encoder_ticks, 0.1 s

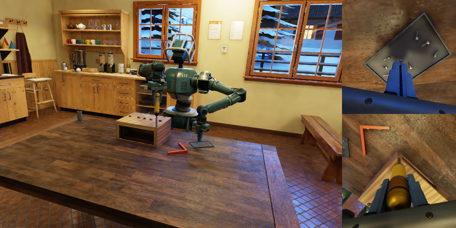R joints 106 -6 -95 37 -75 99 -10, 571 14 1078, 0 0 -100, 81 -59 0, 31. L joints 75 61 -100 113 -107 72 -144, 385 267 799, 0 0 -100, 34 94 0, 2. Torso joints 379. Base. Camera 1799 502 1369, -92 -29 -27, -32 95 5
3254,1978,963,2469,1199,3171,1932,31,2898,2742,908,3338,834,2864,406,2,379,0,0,2048

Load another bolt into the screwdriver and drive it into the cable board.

3252,1974,961,2464,1198,3173,1930,0,2898,2741,908,3337,835,2865,405,0,379,0,0,2048
